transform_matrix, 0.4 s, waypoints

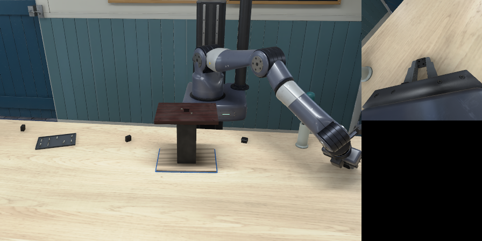R 472 501 17, -52 48 -71, 68 74 0, 23. Base. Camera 1507 50 649, -90 -11 -43, -11 99 -1
matrix: -0.522 0.676 -0.520 0.472 0.479 0.736 0.478 0.501 0.706 0.000 -0.708 0.017; gripper: 0.023
base: 0.000 0.000 0.000

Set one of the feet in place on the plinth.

matrix: -0.537 0.676 -0.504 0.471 0.490 0.736 0.467 0.501 0.687 0.004 -0.727 0.023; gripper: 0.000
